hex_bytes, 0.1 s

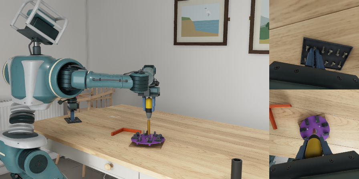R 77 355 1697, 0 100 0, 95 0 -33, 36. L -430 528 2156, 0 100 0, -35 0 94, 4. Base. Camera 543, 0 14 99, 100 0 0

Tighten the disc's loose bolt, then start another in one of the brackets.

7FF80280E800800800FFF800800800800800800FFF800800800
